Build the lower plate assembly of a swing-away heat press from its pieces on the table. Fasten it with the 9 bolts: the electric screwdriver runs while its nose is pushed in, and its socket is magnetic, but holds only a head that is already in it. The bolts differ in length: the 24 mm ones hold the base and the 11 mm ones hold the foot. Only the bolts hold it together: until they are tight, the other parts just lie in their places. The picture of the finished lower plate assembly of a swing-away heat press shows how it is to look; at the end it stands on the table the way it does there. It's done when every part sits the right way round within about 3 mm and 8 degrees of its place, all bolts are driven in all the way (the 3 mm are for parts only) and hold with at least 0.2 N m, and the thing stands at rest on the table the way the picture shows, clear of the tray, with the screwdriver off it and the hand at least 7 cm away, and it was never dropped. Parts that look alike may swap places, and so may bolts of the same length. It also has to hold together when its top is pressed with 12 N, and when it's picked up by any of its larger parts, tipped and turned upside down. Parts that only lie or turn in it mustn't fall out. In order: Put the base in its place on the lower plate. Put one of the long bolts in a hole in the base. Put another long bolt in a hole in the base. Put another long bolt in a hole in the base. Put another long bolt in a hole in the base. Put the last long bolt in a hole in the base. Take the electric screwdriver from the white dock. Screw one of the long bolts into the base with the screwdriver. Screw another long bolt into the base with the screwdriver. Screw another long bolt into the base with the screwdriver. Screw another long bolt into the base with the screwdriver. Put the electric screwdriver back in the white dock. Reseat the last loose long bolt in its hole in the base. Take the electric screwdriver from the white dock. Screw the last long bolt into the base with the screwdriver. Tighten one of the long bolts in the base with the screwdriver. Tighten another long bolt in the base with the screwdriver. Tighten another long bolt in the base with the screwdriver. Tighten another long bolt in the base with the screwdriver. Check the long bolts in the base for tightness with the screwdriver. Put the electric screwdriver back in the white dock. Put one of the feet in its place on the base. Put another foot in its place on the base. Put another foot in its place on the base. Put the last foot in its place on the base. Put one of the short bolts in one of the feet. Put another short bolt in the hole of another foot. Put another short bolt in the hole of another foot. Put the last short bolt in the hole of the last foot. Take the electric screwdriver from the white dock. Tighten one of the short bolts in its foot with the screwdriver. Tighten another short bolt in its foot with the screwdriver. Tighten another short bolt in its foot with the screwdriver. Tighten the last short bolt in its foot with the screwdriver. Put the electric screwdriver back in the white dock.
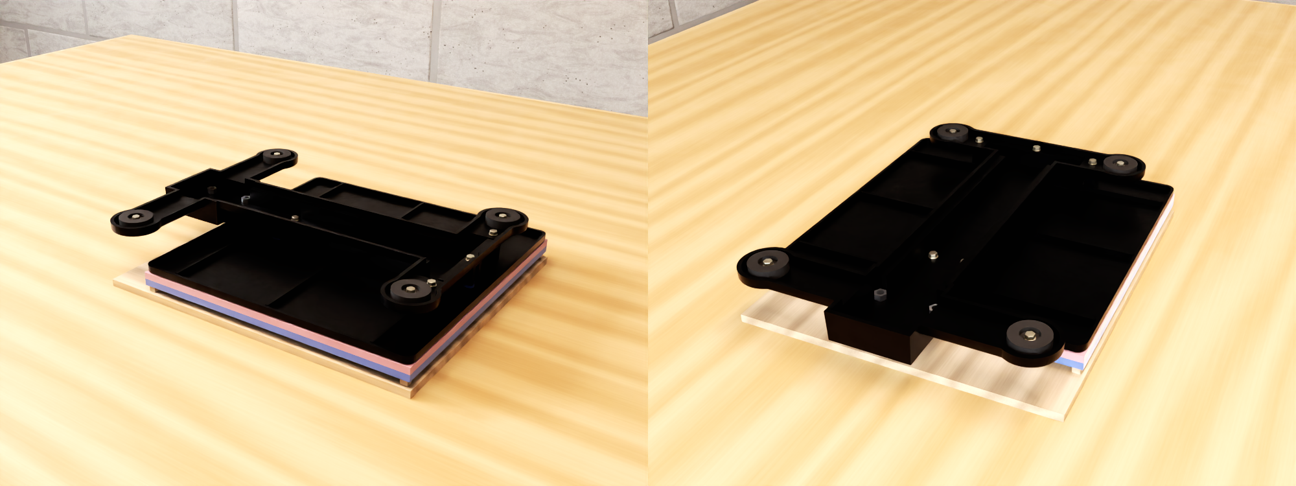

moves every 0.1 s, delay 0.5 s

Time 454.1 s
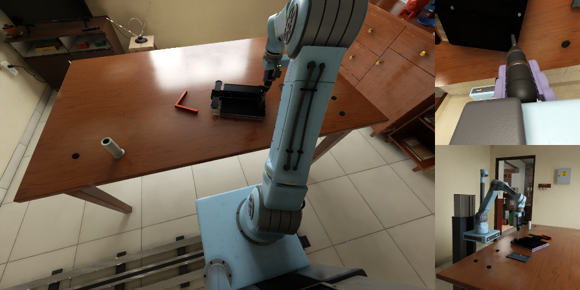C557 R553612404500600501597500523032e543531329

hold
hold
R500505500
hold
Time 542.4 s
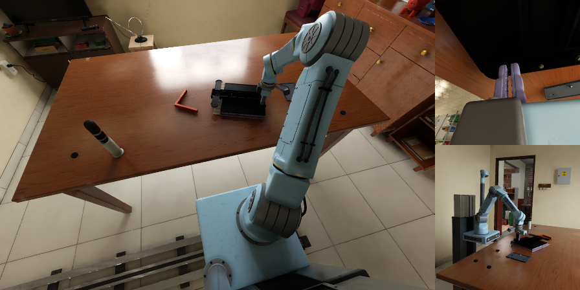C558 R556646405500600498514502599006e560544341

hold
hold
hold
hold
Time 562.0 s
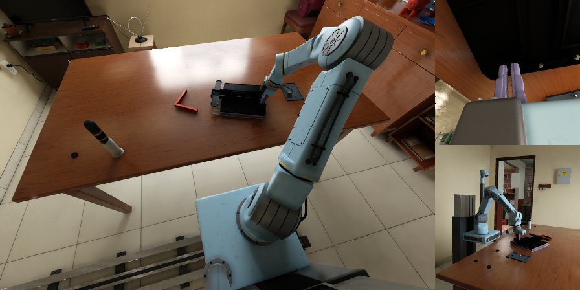C558 R556644405479598501513502599006e571546338

hold
hold
hold
hold
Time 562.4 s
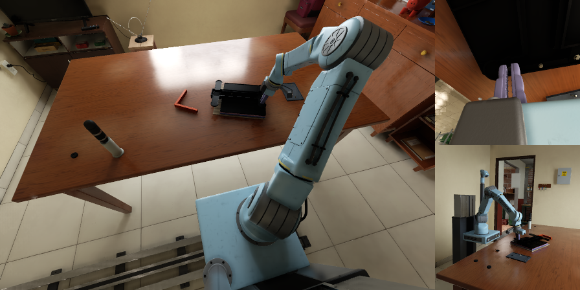C558 R556644405479598501513502599006e571546338

hold
hold
hold
hold
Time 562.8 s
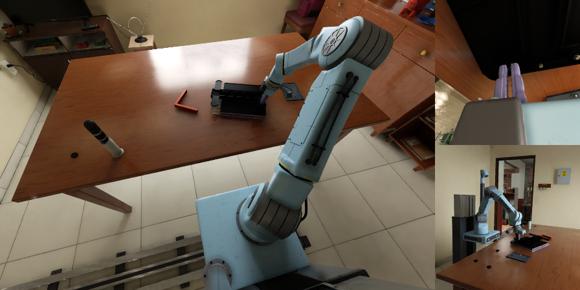C558 R556644405479598501513502599006e571546338

hold
hold
hold
hold
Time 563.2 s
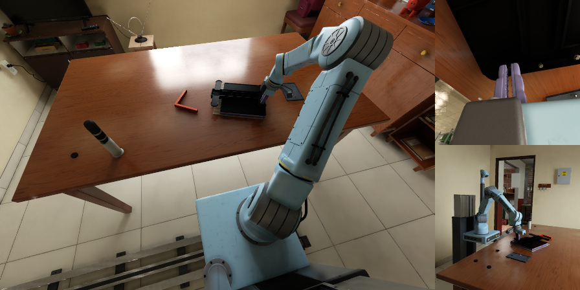C558 R556644405479598501513502599006e571546338

hold
hold
hold
hold
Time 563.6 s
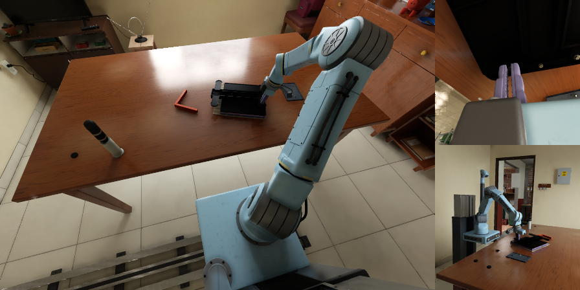C558 R556644405479598501513502599006e571546338

hold
hold
hold
R500501500
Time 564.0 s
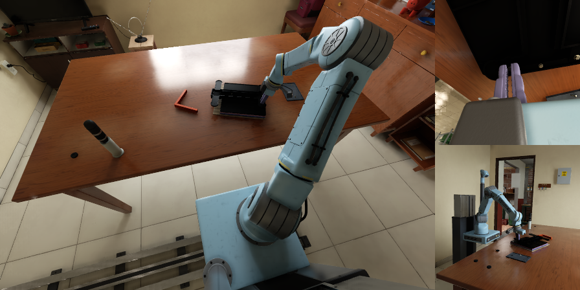C558 R556644405479598501513502599006e572546338

hold
R500502500
hold
R501503500
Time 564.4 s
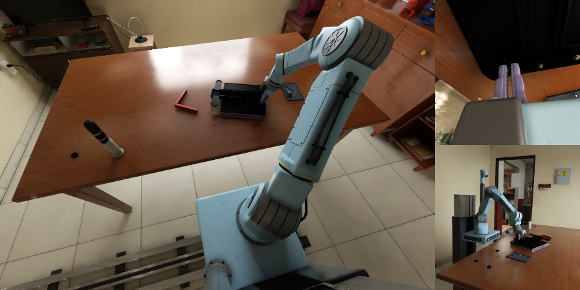C558 R556644405479598501513502599006e572546338

hold
R500503500
R500503500
R500503500
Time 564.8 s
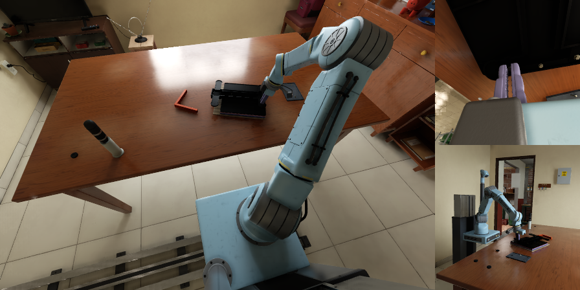C558 R556644405479598501513502599006e571546339

R500503500
hold
hold
hold
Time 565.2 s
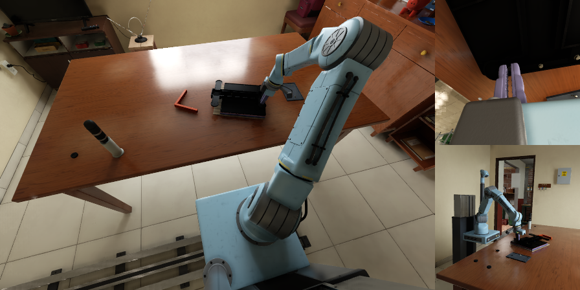C558 R556645405479598501513502599006e572546339

hold
hold
hold
hold
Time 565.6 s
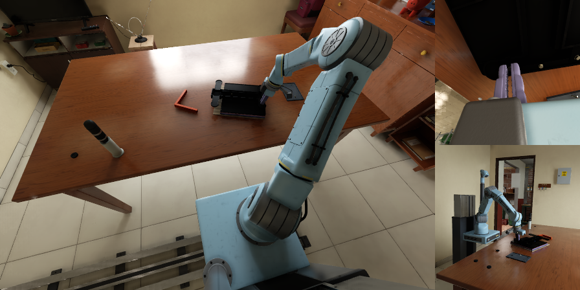C558 R556645405479598501513502599006e572547339

hold
hold
hold
hold
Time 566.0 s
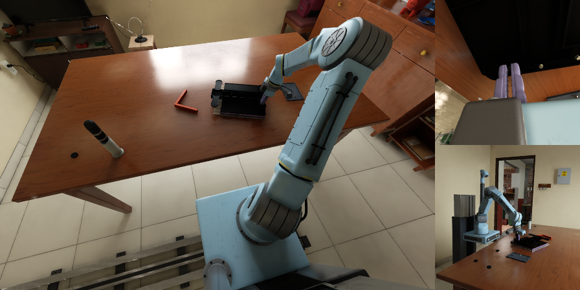C558 R556645405479598501513502599006e572547339

hold
hold
hold
hold
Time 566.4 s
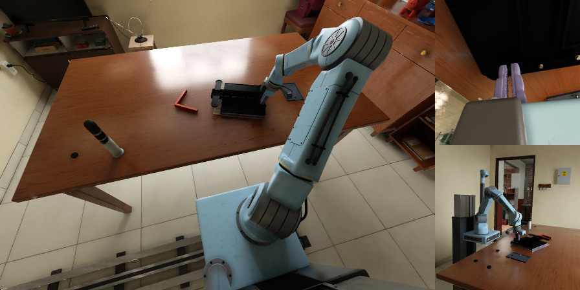C558 R556645405479598501513502599006e572547339

hold
hold
hold
hold
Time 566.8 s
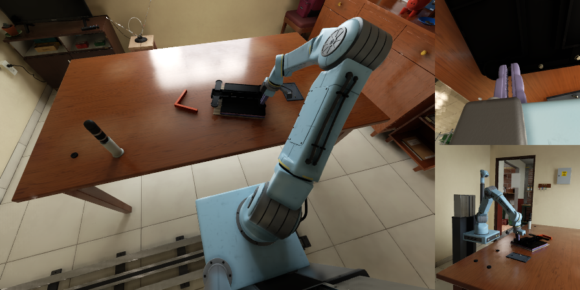C558 R556645405479598501513502599006e572547339

R500501500500500500505
hold
R500501500500500500504
hold
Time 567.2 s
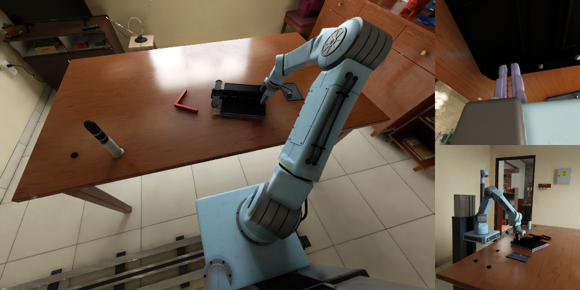C558 R556645405479598501513502599006e572547339

hold
hold
hold
hold
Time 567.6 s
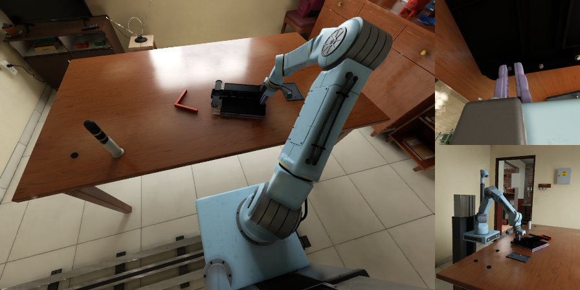C558 R556645405479598501513502599012e572547339

hold
hold
hold
R500498499500500499500
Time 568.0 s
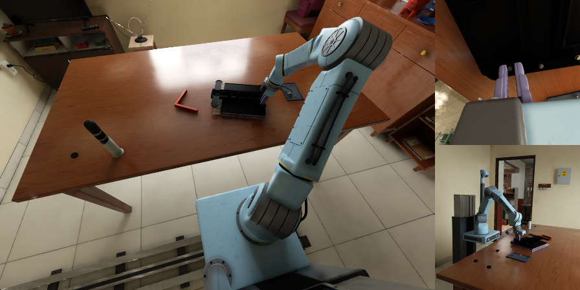C558 R556645405479598501513502599012e572547339

R499497499500500496500
R497498499500499491500
R497500500499499487500
R498500501499500488500
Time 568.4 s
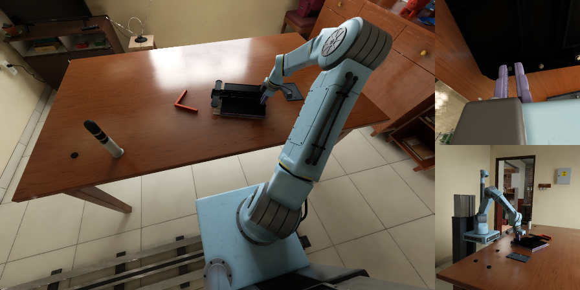C558 R556645405479598500513502599012e572547339

R498500501500500490500
hold
R499500499500500498500
R501500499500500499500
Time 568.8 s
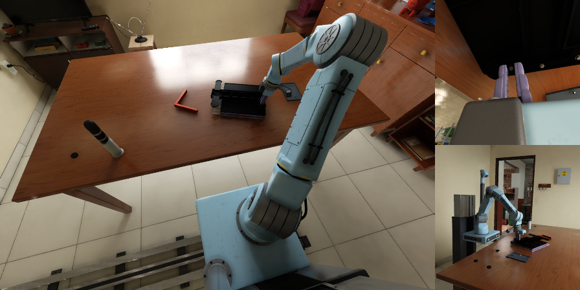C558 R555645404490600500513501599012e565544339

hold
hold
hold
hold
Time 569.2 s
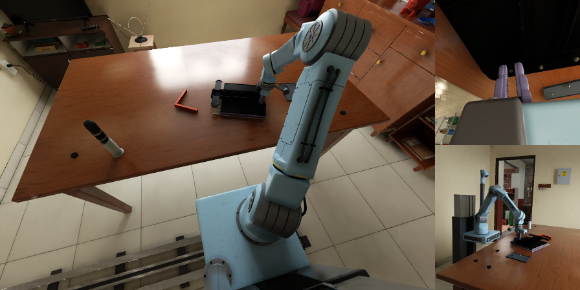C558 R555645405500600500513500599012e560543340

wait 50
R500501500
R500502500
R500502500
R500502500
hold
R500502501
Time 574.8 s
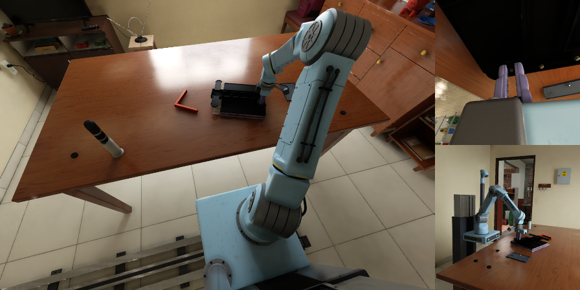C558 R555645405500600500513500599012e559543340

hold
R500502500
R500502500
hold
